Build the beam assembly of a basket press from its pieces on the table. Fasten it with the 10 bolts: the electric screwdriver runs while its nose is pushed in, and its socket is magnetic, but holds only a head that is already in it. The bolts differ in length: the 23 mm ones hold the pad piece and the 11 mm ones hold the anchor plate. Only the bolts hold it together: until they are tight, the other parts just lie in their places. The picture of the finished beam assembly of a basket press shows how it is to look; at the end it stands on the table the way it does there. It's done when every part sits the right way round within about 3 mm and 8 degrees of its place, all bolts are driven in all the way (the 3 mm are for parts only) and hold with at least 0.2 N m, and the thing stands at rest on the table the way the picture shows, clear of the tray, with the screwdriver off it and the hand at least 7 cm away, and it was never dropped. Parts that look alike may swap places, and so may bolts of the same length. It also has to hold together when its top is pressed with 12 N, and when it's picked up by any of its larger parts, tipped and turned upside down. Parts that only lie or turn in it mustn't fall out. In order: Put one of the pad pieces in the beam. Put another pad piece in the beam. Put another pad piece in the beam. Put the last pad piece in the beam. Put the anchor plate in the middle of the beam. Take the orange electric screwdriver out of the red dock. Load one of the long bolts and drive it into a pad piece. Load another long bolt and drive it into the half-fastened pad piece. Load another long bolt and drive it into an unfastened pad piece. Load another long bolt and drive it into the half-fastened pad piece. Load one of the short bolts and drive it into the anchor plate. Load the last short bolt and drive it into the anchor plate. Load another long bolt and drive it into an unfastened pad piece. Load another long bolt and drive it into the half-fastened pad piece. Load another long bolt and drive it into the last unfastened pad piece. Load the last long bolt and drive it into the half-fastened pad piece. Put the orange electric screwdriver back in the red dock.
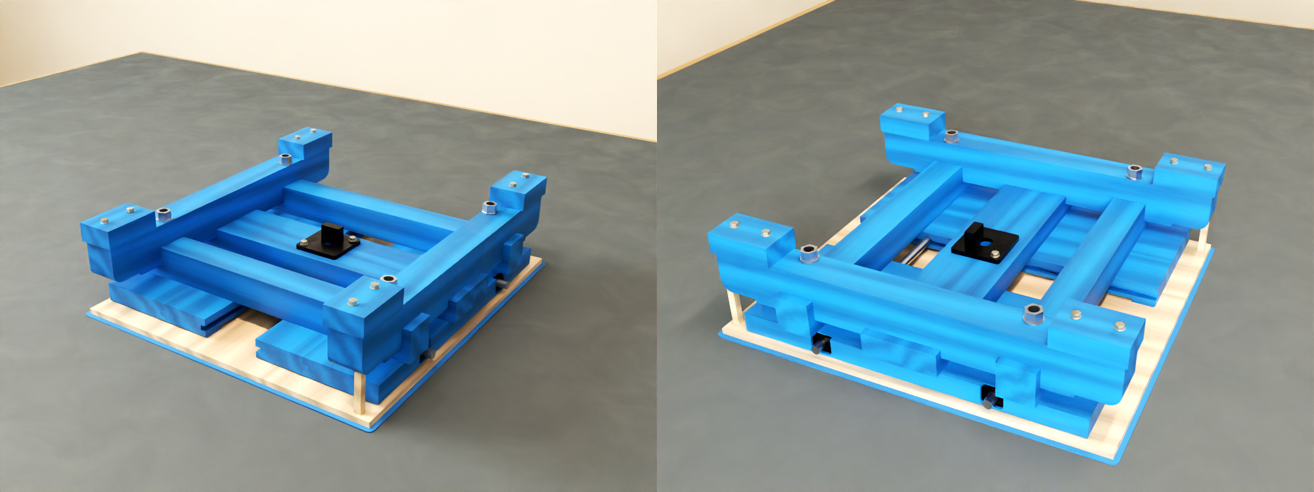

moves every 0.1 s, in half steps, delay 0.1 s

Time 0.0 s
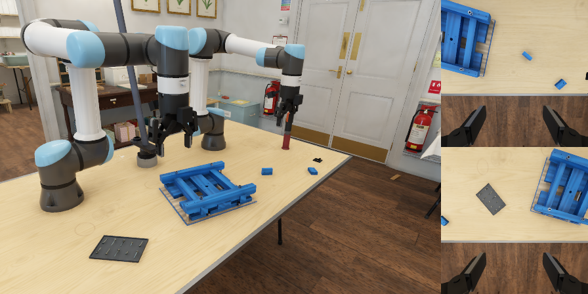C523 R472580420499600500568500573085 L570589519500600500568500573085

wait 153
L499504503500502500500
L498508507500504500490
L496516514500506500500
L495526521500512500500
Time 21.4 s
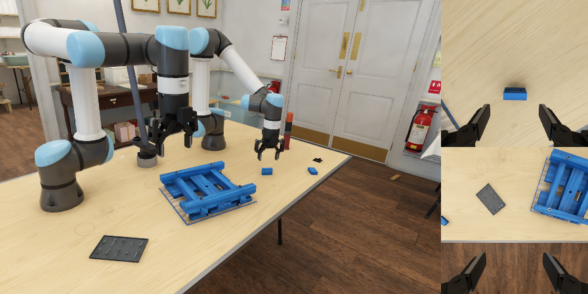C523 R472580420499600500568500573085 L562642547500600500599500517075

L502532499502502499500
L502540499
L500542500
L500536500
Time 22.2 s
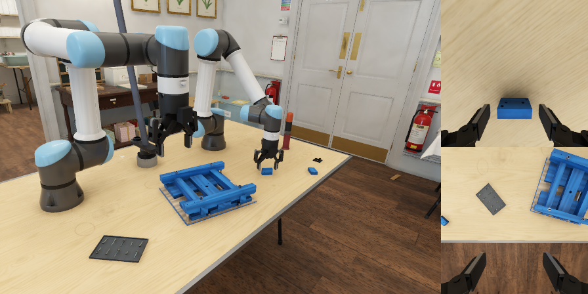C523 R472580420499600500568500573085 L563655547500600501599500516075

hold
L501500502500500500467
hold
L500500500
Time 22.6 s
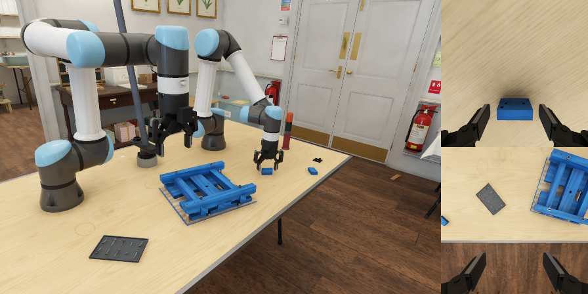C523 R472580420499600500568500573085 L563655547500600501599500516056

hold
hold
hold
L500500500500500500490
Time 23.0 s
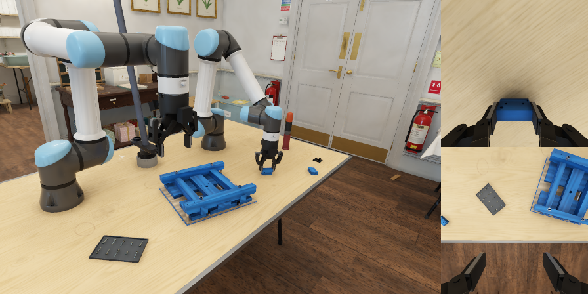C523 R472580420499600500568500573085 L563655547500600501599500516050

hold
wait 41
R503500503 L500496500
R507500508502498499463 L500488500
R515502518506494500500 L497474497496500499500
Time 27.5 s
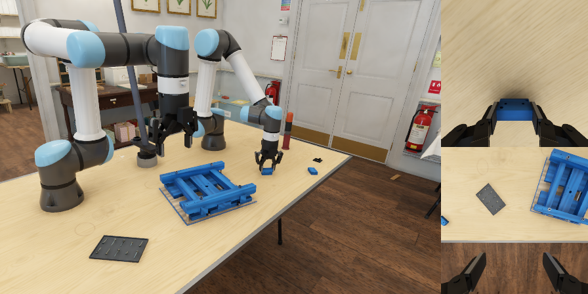C523 R473580421499600500568500573085 L563654547500600501599500516050

R523506528511492500500 L493458492492502501500
R534508543516490498500 L483442483487504505500
R545508554520486497500 L472434470481506507500
R550512565525484498500 L459432457475506509500
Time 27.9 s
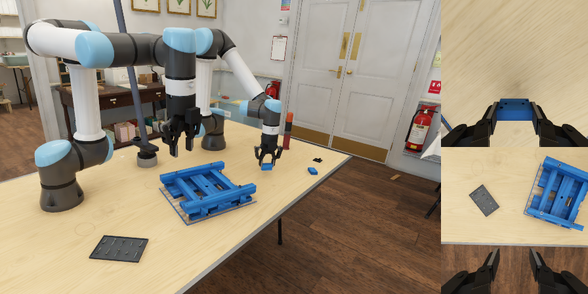C523 R479581428500600510563493577048 L560644544499600493599502514050

R555514572527482497500 L449432446472508510500
R556518574528482496500 L443438440470510511500
R554524574528480496500 L439446437468508511500
R551530578528480496500 L438450433467508509500
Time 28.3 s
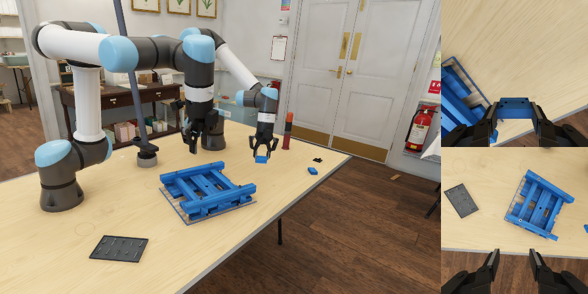C523 R490584444498596528552477582048 L549630532492596473599510507050

R546536575528482496500 L436452432467510509500
R535544568527484497500 L433456430468510511500
R523550558522488496500 L434460428468508511500
R513546544514492497500 L434464428467508509500
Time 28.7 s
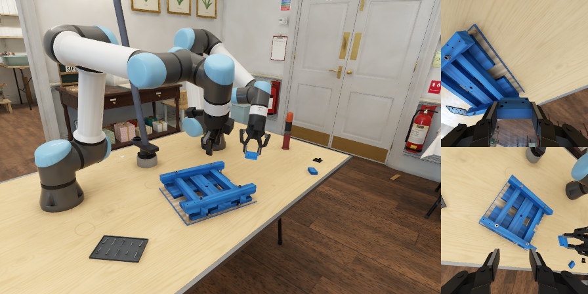C523 R499593459495589545540460583048 L535620517484587453599517497050

R507538532510494499500 L434466428465508510500
R502526518 L434466426465508510500
R499514509 L433470424467510509500
L432474422467510509500
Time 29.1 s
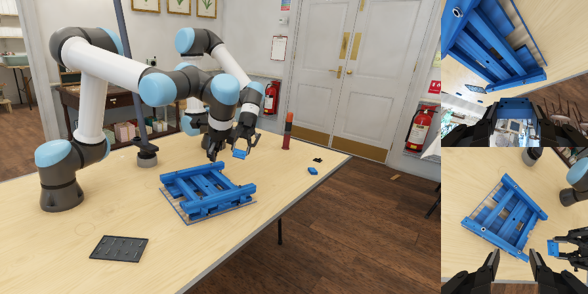C523 R500600465494586550537455581048 L521612501476573436597521487050

L432480420466508512500
L439488422468508511500
L444498424469508509500
L456506435475506507500
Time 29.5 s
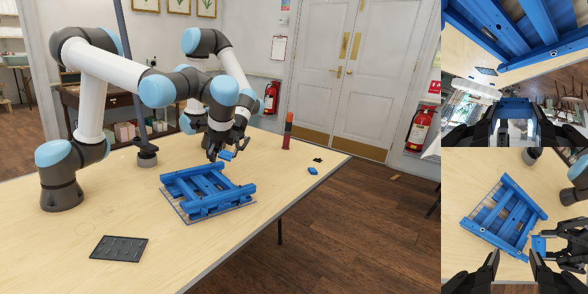C523 R500600466494586550537455581048 L507609484467555423594523476050

L467512450481504507500
L480512467
L490510482494502502500
L495506491
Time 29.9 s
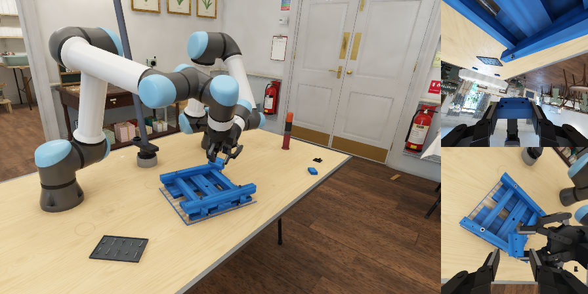C523 R500600466494586550537455581048 L501610474464546419593523472050

hold
hold
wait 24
R501502502
R501508504
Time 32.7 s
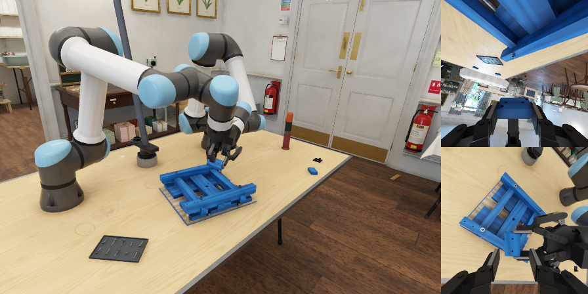C523 R500601466494586551537455581048 L501611474463545419593523471050

R500516506
R498522507
R497526510
R498528511
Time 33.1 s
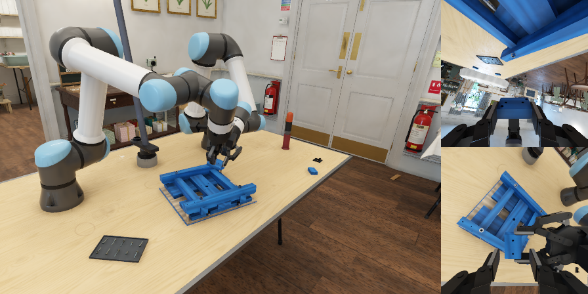C523 R500604467494586551537455581048 L501611474463545419593523471050

R500526513
R500522513500498500500
R498518511
R498512507500500500500
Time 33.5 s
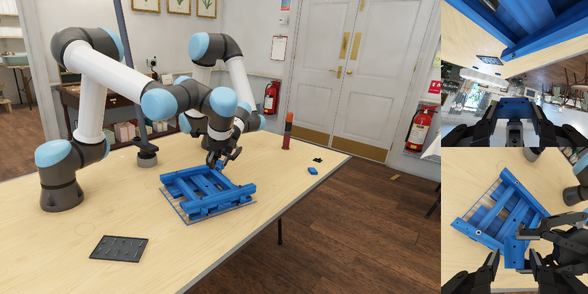C523 R500610470493586551536455581048 L501611474463545419593523471050

R499506503
hold
R500500500
R500500500500500500475
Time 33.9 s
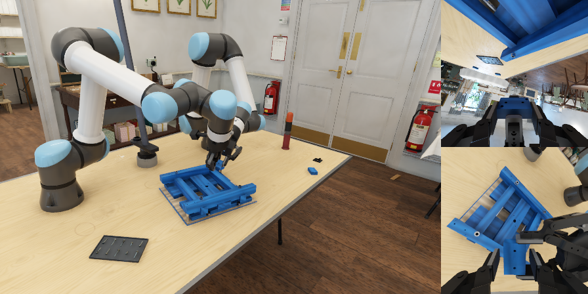C523 R499611470494586551537455581048 L501611474463545419593523471050

hold
hold
hold
hold
hold
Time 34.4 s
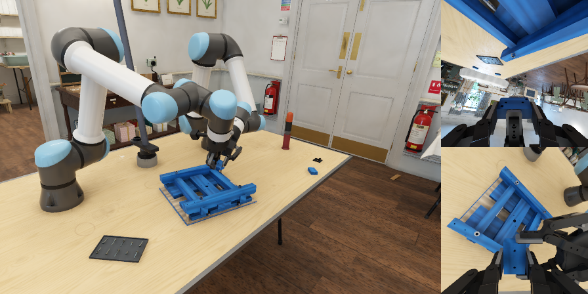C523 R499611470494586551537455581031 L501611474464545419593523471050

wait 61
L500500500500500500515
hold
hold
hold
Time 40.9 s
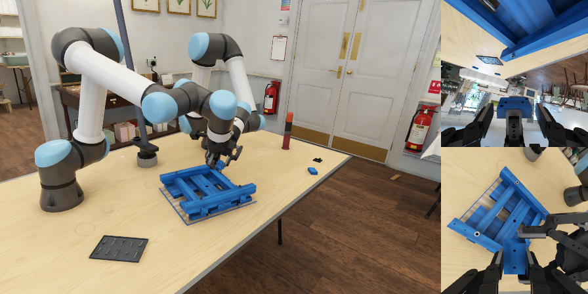C523 R499611470493586551537455581031 L501611474464545419593523471065

hold
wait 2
L503496508
L506490517
L511486526
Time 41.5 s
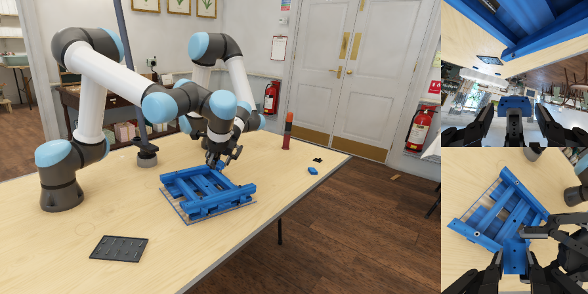C523 R499611470493586551537455581031 L501610475464545419593523471065

L516482534
L516482533
L511484526
R499502498498498501500 L509490518
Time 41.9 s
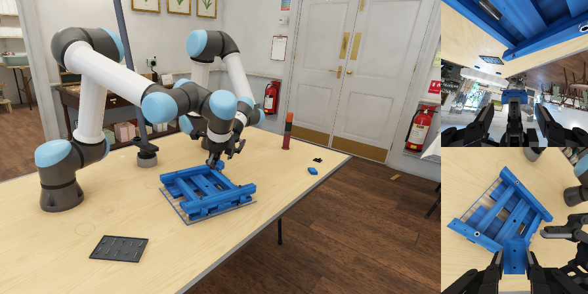C523 R499611470494586551537455581031 L504606482464545418593523471065

R495504498497494499500 L507492513502500499500
R488508491494488496500 L512494517504500499500
R479512484488480491500 L525494527508500497492
R470522475481468488500 L542494540513498495500
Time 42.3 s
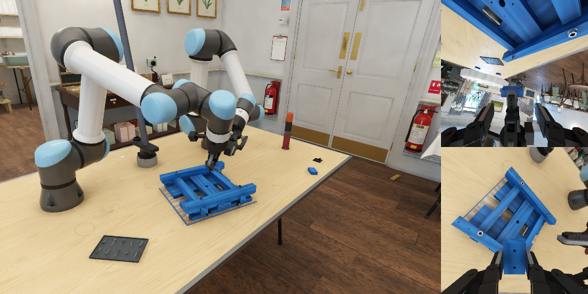C523 R497613468492588546527457586031 L507605486464547420593523472057

R459530468476456485500 L558496550517496494500
R453538464471448483500 L569500556519496493500
R453544462467444480500 L578504557523496492500
R455550463465442480500 L585508559525496491500
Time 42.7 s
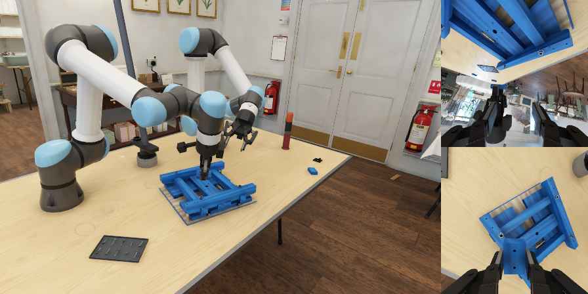C523 R487621461491596525488474596031 L522605498468559425595522477057

R459552468468444482500 L586514557525496491500
R467554473471452483500 L590518555525496491500
R476554481476462487500 L591518555525496491500
R488544489485476493500 L589520553525496491500
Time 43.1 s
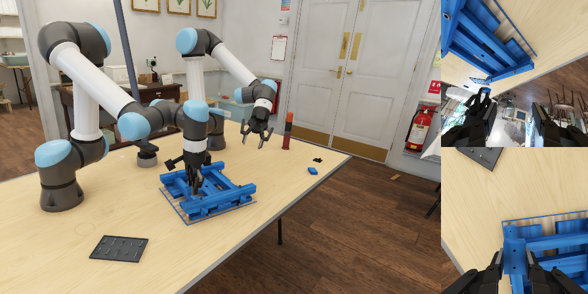C523 R480632455497600504453495588031 L541608511473571435596520483057

R494536496492488494500 L591522553525494491500
R497522499 L591522548525494491500
R500512500 L591522548525496491500
L591524548525496491500
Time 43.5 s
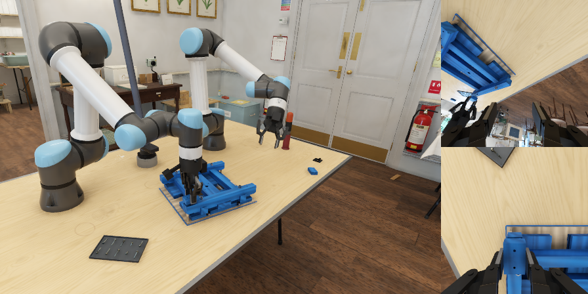C523 R480638454500600500448500585031 L560613522479583447598518489057

R500502500 L589526547525496491500
L591528548525496491500
L594528550525496491500
L594530550525494491500
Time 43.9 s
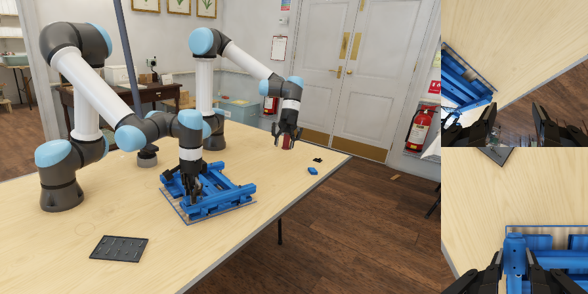C523 R480638454500600500448500585031 L580618533485591462599514494057

L593532546525496491500
L590534545524496489500
L589536547524496489500
L588538545522496490500
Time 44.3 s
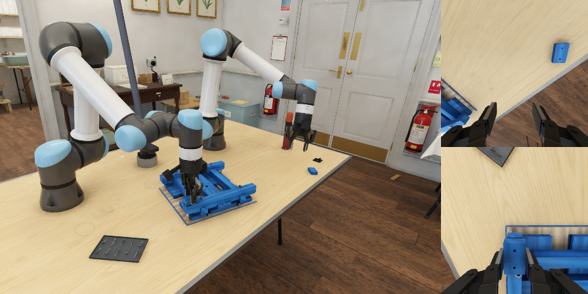C523 R480638454500600500448500585031 L599625543491597477600509499057

L587542543523494492500
L580548540523494492500
L572554536522496490500
L557554529518496491500
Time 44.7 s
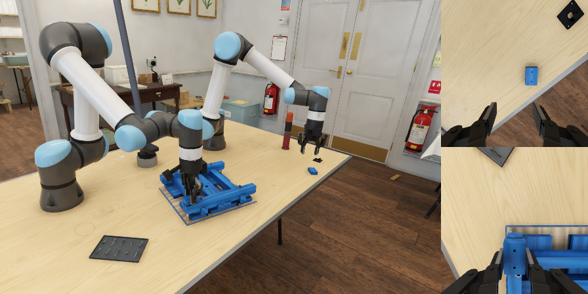C523 R480638454500600500448500585031 L616636553496600493600504503057

L538548518514498493500
L525538510511498494500
L512524504
L504512501
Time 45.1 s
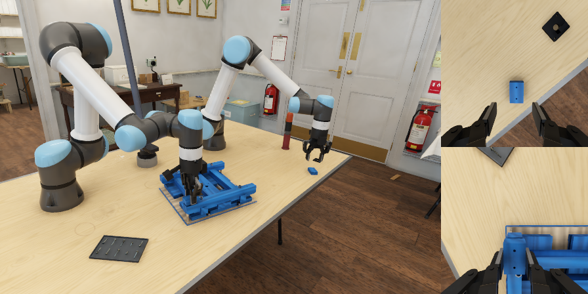C523 R480638454500600500448500585031 L621643556499600500600501505057

hold
hold
hold
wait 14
R500504500
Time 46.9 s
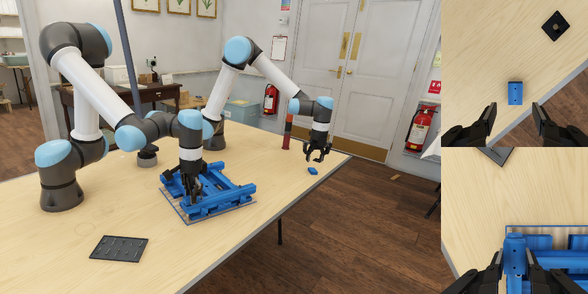C523 R480638454500600500448500585031 L621644555500600500600500505057

R500508500500498500500
R500510500
R500512500
R500512500
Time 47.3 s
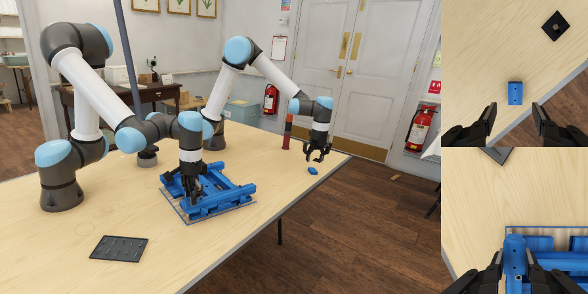C523 R480640454500600500447500585031 L621644556500600500600500505057

R500512500
hold
R500508500
hold
R500506500
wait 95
L500502500
R501502502 L500508500
R499502503500500500514 L502518499
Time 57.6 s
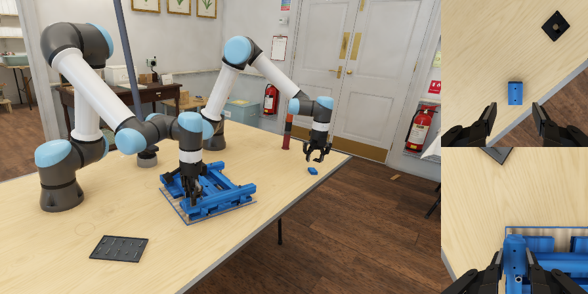C523 R480640454500600500447500585031 L621644556500600500600500505057

R499502503500500500510 L502528499
L502536499
L500542500
R500496500 L500540500
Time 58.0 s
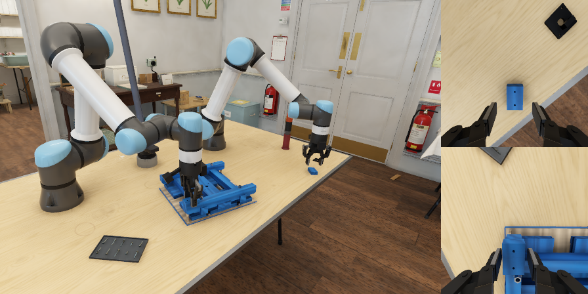C523 R479641454500600500447500585042 L622651555500600500600500505057

R502492499 L500532500
R502484499501502497500 L500520500
R504472501503504497500 L500512500
R516458503507510491500 L500506500
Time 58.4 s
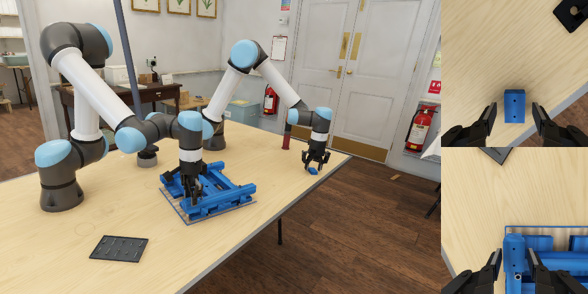C523 R480638454501600501448500585042 L622657555500600500600500505057

R534450505514518485500 L500502500
R554452509521526480500 L500500500500500500466
R574462512527532474500
R590472515529538468500
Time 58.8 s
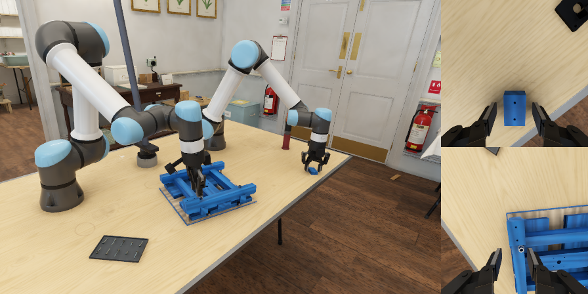C523 R489628456514598511462495592042 L622658555500600500600500505043

R598484514530540466500
R603492515532540465500
R605500514532540463500
R603504515530540464500
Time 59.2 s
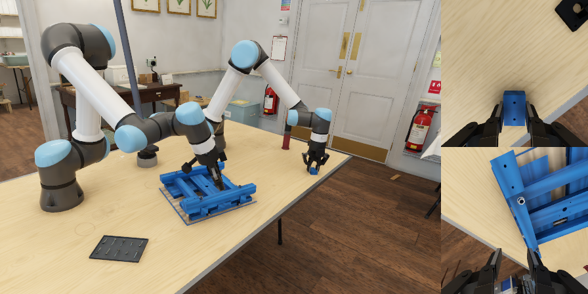C523 R510625459542588523488480597042 L622658555500600500600500505031

R599506516530538464500
R589508513529536467500
R576510511524530470500
R558506509517522477500
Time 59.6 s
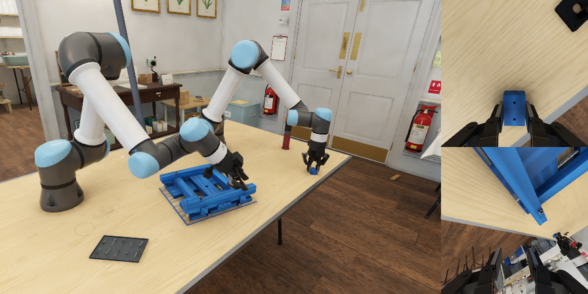C523 R531626462567570525508461592042 L622658555500600500600500505031

R536504504512514485500
R518504502507508491500
hold
hold
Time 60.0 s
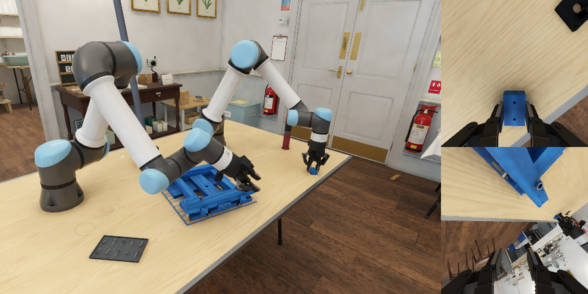C523 R538627463575562523512453587042 L622658555500600500600500505031

hold
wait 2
L500500500
hold
hold
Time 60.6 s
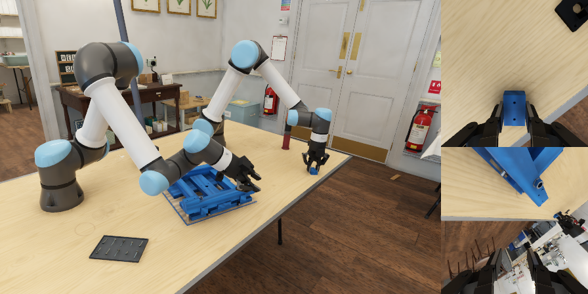C523 R538627463575562523512453587042 L622658555500600500600500505031

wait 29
L500498500
L500492500
L499480498
L494466496499500503500
L485452486496500508500
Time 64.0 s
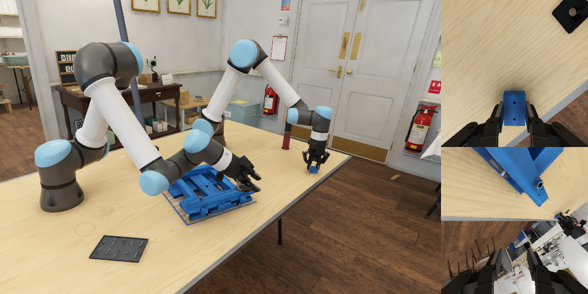C523 R538627463575562523512453587042 L621653555499600500600501505031

L474444473494498513500
L459444462491498518500
L444446450491498522500
L431452444489496523500
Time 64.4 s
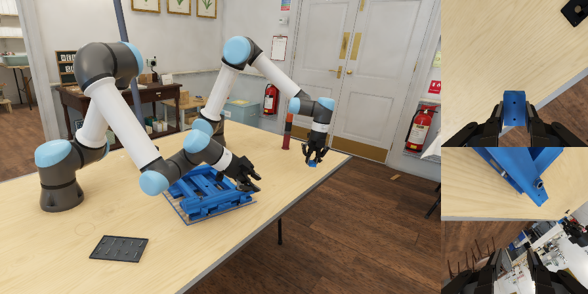C523 R538627463575562523512453587042 L613641547488599494599512506031

L428458441489496523500
L425464437488496526500
R500500500 L424466436488498526500
L426470435487498524500
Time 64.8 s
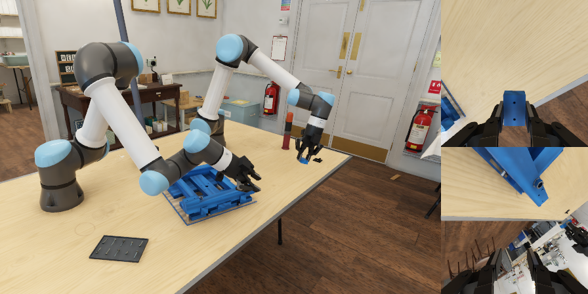C523 R538627463575562523512453587042 L597633534472595486595529507031

L426472435487496524500
L424474436488496526500
L427472437490496525500
L424474434487496524500
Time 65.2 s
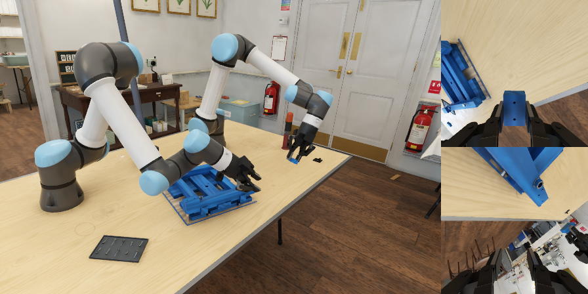C523 R538627463575562523512453587042 L581627520457588477589545507031

L425476433487496524500
L425478433487496524500
L421478432488498526500
L424478436487496524500
